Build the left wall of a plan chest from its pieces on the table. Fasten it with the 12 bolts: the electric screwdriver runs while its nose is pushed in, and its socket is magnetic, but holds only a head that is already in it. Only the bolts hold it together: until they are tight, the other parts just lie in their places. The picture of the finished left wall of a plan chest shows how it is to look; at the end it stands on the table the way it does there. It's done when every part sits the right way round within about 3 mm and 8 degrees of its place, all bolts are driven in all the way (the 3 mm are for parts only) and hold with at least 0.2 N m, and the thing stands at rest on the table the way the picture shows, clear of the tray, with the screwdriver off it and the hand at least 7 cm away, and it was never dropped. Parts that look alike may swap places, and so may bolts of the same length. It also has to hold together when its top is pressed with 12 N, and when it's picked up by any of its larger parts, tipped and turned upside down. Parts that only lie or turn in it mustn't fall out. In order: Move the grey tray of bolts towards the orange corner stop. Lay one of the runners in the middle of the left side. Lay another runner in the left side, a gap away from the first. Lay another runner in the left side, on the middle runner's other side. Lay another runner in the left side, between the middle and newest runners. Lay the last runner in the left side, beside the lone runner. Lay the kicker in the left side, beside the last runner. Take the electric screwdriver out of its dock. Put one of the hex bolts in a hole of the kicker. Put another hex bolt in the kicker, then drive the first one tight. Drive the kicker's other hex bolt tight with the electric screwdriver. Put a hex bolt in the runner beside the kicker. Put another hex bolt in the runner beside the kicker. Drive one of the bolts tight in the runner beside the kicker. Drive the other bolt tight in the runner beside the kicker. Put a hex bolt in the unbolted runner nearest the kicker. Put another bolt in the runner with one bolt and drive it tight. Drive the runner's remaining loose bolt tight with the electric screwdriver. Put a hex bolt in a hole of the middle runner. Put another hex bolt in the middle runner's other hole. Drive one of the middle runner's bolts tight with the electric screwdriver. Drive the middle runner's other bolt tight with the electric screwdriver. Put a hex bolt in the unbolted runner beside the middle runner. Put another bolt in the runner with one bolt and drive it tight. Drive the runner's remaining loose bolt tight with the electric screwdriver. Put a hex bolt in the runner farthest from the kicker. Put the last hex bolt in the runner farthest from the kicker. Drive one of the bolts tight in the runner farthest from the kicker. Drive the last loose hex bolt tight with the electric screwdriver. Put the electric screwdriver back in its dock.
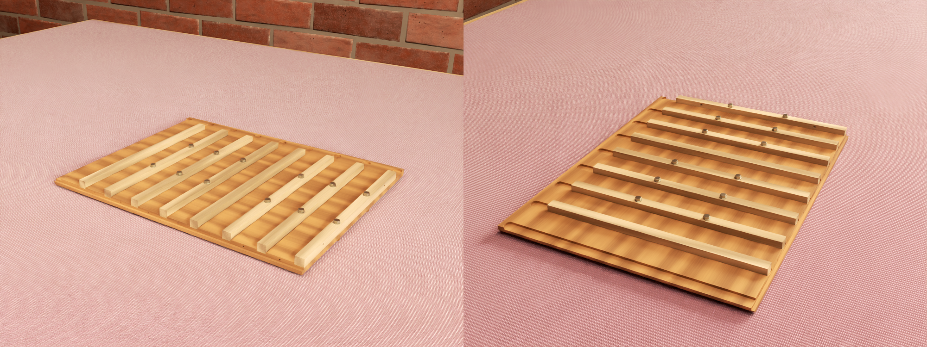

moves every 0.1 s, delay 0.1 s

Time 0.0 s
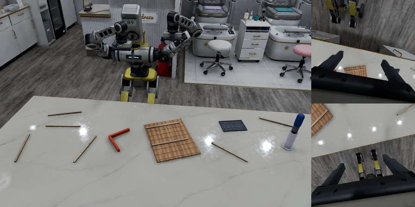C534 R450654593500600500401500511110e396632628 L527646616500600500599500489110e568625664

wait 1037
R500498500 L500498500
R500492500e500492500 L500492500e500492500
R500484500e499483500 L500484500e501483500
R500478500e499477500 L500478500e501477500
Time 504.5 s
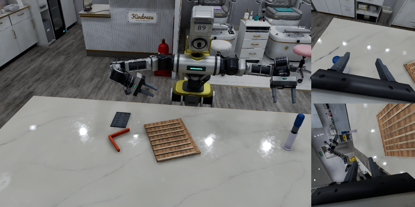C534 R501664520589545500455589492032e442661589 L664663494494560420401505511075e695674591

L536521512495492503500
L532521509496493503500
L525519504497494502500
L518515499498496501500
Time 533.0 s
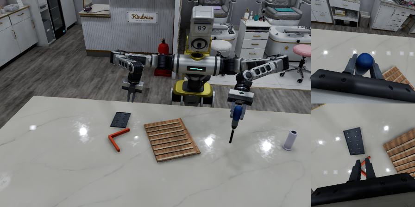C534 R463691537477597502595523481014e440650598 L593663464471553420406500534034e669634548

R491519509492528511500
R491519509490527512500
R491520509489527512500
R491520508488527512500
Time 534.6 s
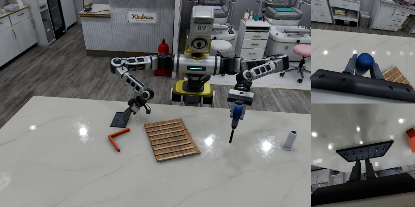C534 R451725549429570503496500400014e440661593 L593663464471553420406500534034e669633548

hold
R500501500
hold
hold
hold
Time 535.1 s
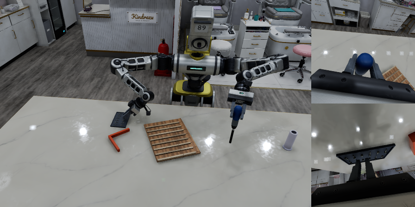C534 R451727549429571503496500400014e440661593 L593663464471553420406500534034e669633548

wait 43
R500500500500501500500
R500501501500503500500
R501502501500505500500
R501501500500506500500
R500501500500505500500
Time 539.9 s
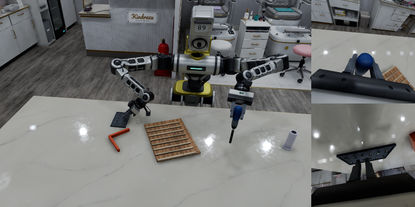C534 R451727549429571507490500400014e441661591 L593663465471553420406500534034e669633548

R500503501
R500505501e501498497
R501505500
R501505499
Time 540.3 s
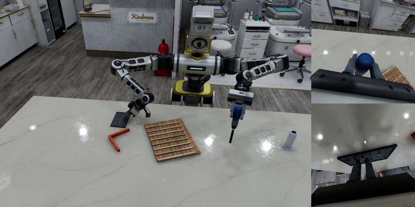C534 R451728549430570509487500401014e441661590 L593663464471553420406501534034e669633548

R500505500
R500503500
R500502501
hold
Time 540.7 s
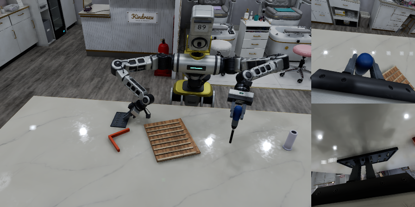C534 R451730549429570509487500401014e442662589 L593663465471553420406500534034e670633548

hold
R500502501500500499486
hold
hold
R499502500500500500500
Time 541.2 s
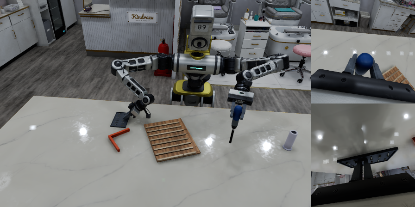C534 R451730549429570509487500401006e441662589 L593663465471553420406500534034e670633548

R499501500
R499499500
R500495500
R502489499499500499500
R505484495499500498500
R510483490498501496500
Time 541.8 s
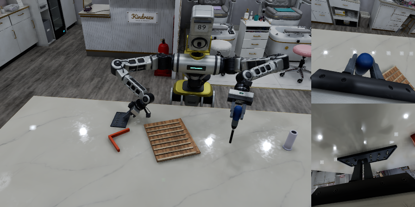C534 R452727549430571509487499401006e441660590 L593663465471553420406500534034e670633548

R516484484496501493500
R523488477494501489500
R528494471492502487500
R532499466491503485500e508494481
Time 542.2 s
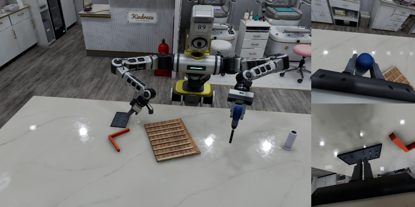C534 R460721540440580504485494401006e443658585 L593663465471553420406500534034e669633548

R535502464491503483500
R537502464491503483500
R538502465492503483500
R538501465492503483500
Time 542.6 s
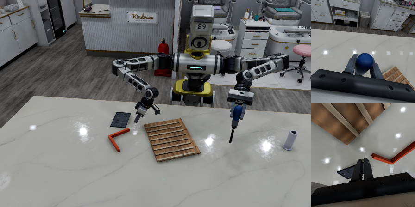C534 R476721525461592496478486403006e447657576 L593663465471553420406500534034e670632548

R537500465492503483500
R536500465493503483500e511501484
R537499465493503482500 Le499501502
R539499465494503482500
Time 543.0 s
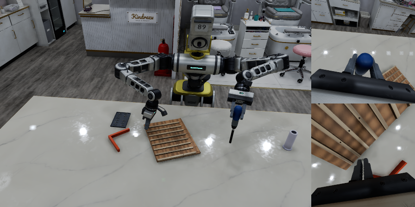C534 R492722510486598487469483406006e452658569 L593664465471553420406500534034e669633549

R540499465494503482500
R539501466494504483500
R537500466495504482500
R537499467495503482500
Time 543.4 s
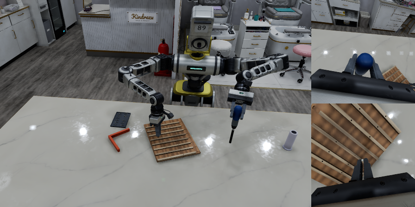C534 R510721494511597479460486410006e459662561 L593663464471553420406500534034e669633549

R537498468495503482500
R537497468496503482500
R535499468497503482500
R531502472497503484500
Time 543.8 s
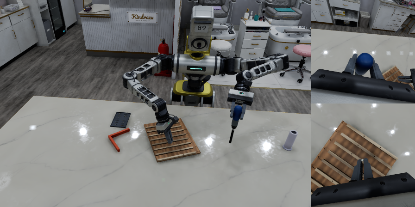C534 R526720480536589473452493412006e467669554 L593663465471553420406500534034e669633549

R525505477497502487500
R518506483498501491500
R511507489499501494500
R505508495
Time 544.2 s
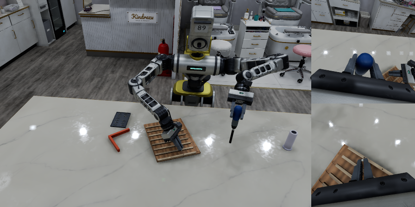C534 R536722471551581470449499414006e474674551 L593663464471553420406500534034e669633549

R502506499
R500504500
hold
R499500500500500499500
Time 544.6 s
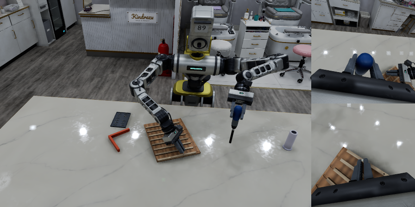C534 R537724470551580469449500414006e474675550 L593663465471553420406500534034e669633549

hold
R500500500
hold
hold
hold
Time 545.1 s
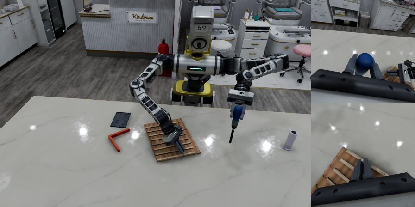C534 R537724470552580469449500414006e474676551 L593663464471553420406500534034e669633549

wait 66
R500501500
R500503500
R500503500
R500503500
hold
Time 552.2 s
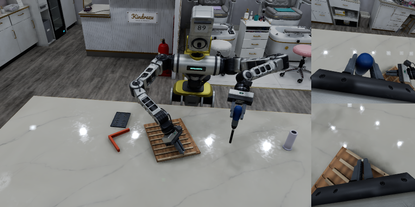C534 R537725470552580469449500414006e474676550 L593663464471553420406500534034e669633549

R500502500
hold
R500501501
R499501501
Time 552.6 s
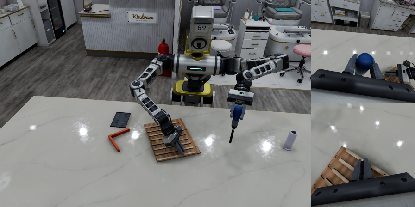C534 R537726470552580469449500414006e474677551 L593663464471553420406500534034e669633549

R499502501
hold
hold
hold
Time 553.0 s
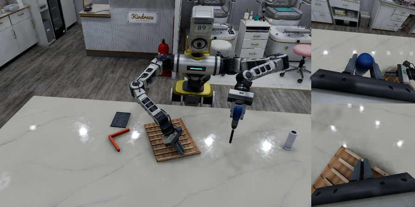C534 R537726470552580469449500414006e474677551 L593663464471553420406500534034e669633549

hold
hold
hold
hold
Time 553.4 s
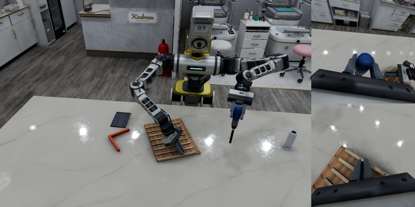C534 R537726470552580469449500414006e474677551 L593663464471553420406500534034e669633549

hold
hold
hold
hold
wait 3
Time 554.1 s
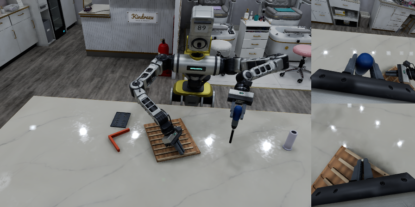C534 R537726470552580469449500414006e474677551 L593663464471553420406500534034e669633549

hold
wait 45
R501500499502500499500
R501500499502500498500
R501500499501500499514
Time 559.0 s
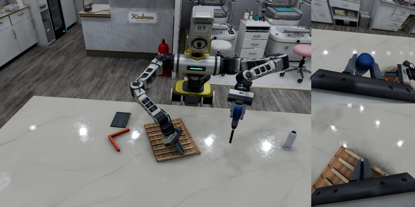C534 R537726470553580471449502414006e475677550 L593663465471553420406500534034e669633549

R500500500500500499508
R500500500500500500500
hold
hold
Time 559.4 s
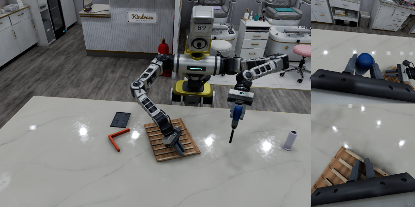C534 R537727470554579471449503414014e475677550 L593663465471553420406500534034e669633549

hold
hold
R500498501
R499496501
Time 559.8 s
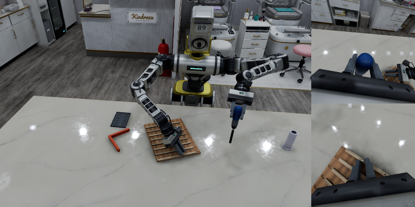C534 R537727470554579471449503414014e475677550 L593663464471553420406500534034e669633549

R498492502
R496487503500500501500
R492481506501500503500
R487477510501499505500
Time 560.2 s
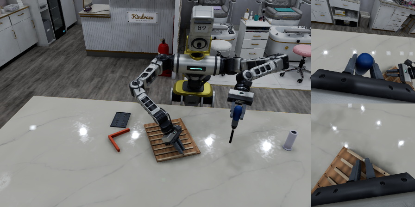C534 R536722471552580471449502414014e473674551 L593663464471553420406500534034e669633549

R481475516502499508500
R475475522503499511500
R471477527503498513500
R467480532504497515500
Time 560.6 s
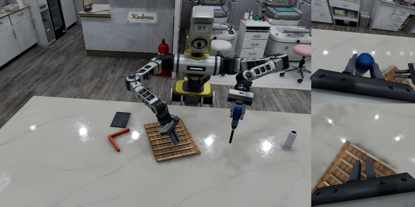C534 R527711479541587474450498413014e465665556 L593663464471553420406500534034e669633549

R465481534505497516500
R464482533505498517500
R463485532505497517500
R462488532506497517500e487482517
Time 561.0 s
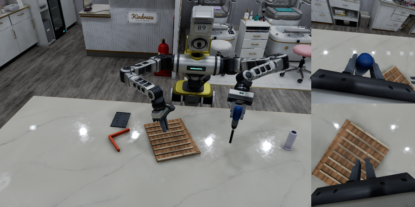C534 R511703493520596481455491411014e457656563 L593663464471553420406500534034e669633549

R461491533506497517500
R460494533506497517500
R459498533507497517500
R458502532508497517500
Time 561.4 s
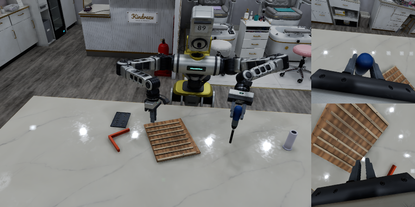C534 R494700507495599489461488409014e452651571 L593663465471553420406500534034e669633549

R458506532508497517500
R458509531507497517500
R458513530507497517500
R458516530508497516500
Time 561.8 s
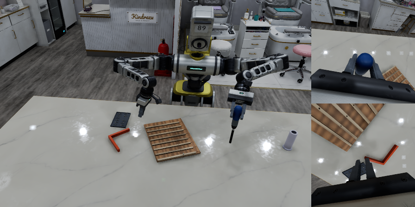C534 R475703521471596498468488406014e446653580 L593663465471553420406500534034e669633549

R459518529509498515500e491504518
R460519528508498515500
R461519526507498515500
R461519525508498515500
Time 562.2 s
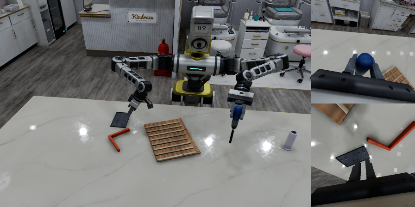C534 R458711533450586507474493404014e442656588 L593663464471553420406500534034e669633549

R465520523508498513500
R471521520506499511500
R477521516505499509500
R483520512503499506500
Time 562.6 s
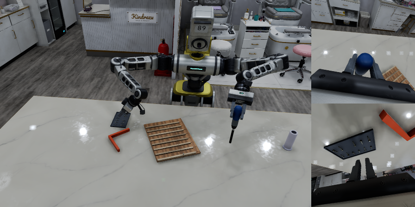C534 R443720542434574514477498403014e440660593 L593663465471553420406500534034e669633549

R490516508502500503500
R496512504
R500508500500500501500
hold
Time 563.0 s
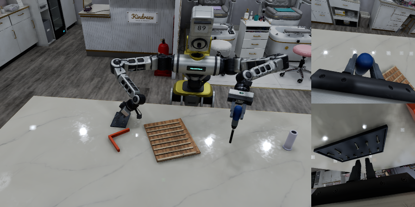C534 R439726545431571516477500403014e440662593 L593663464471553420406500534034e669633549

R500501500
hold
R500500500
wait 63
R500501500
R501503500
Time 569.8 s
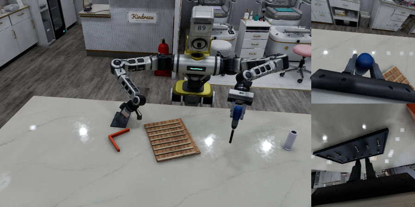C534 R439727545431570516477500403014e440662592 L593663464471553420406500534034e669633549

R501506500e501498495
R501506500
R500505499
R499505499
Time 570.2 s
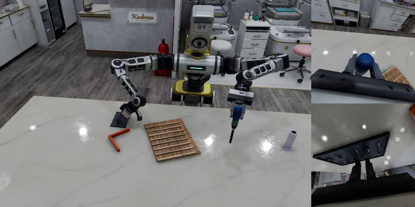C534 R440729545431570516477500403014e441661591 L593663464471553420406501534034e669632548

R500503499
hold
R500501500500501499486
hold
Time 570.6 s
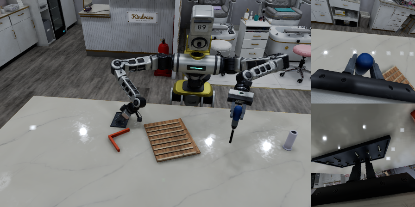C534 R440730544431570516477500403014e441662591 L593663465471553420406500534034e669632548

R500501500500500500500
hold
R500500500
R500499500
R500496500
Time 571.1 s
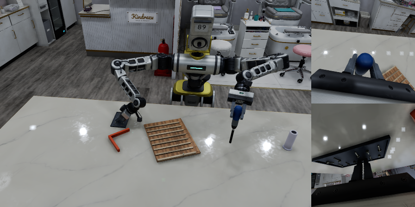C534 R440730544431571516477500403006e441662590 L593663464471553420406500534034e669632548

R501490499501499500500
R502485497502497499500
R504482495504494498500
R507483492506490497500
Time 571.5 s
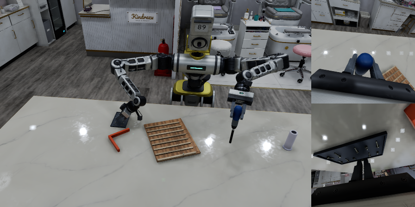C534 R440725543431571516480502402006e441660591 L593663464471553420406500534034e669632548

R510487489509484495500
R513492486512480493500
R514497484514477493500
R515499482515475493500
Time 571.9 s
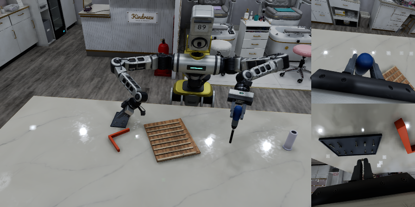C534 R444720539434574511502516401006e441659590 L593663465471553420406500534034e669632548

R515500481515473493500e505493489
R514499481514473493500
R514499481514473494500
R516499480513472495500
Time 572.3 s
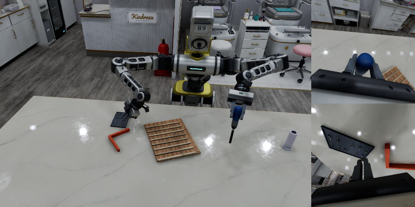C534 R451720531439579503541535416006e443656585 L593663465471553420406500534034e669633549

R517500479513471496500
R518500479512471496500
R517501480512471497500
R517501482512471498500e506493489
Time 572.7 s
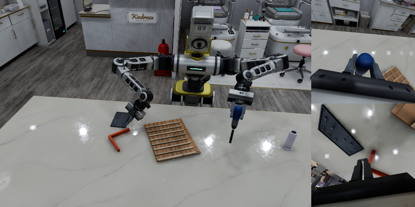C534 R459720521446584493576546454006e446654579 L593663464471553420406500534034e669633549

R517500482511471498500
R516499481510471498500
R516501482510470499500
R517501482509470500500
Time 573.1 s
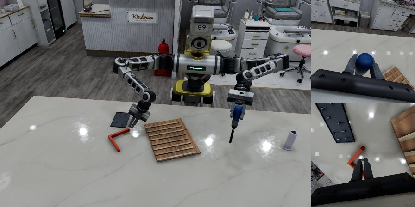C534 R467720513453587485588548500006e449652574 L593663464471553420406501534034e669632548

R517500482509470501500
R518499482508469501500
R517499482508469502500e507494491
R517499482507470503500
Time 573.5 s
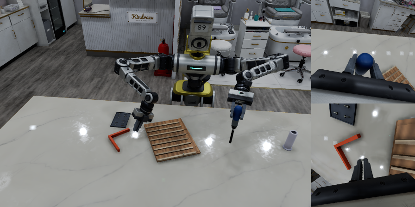C534 R474720505461589476576546545006e452651570 L593663464471553420406500534034e669632548

R517500483506470503500
R516500484506469504500
R517500483505469505500
R518500482504469505500
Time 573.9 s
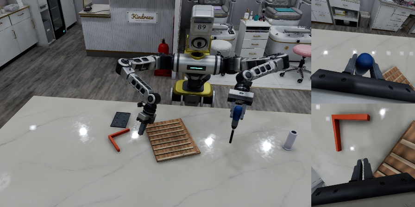C534 R482720498468589469544543579006e455650567 L593663465471553420406500534034e669632548

R518500483504470505500
R518499484504470506500
R519499483503469507500e509496492
R519500483502469507500
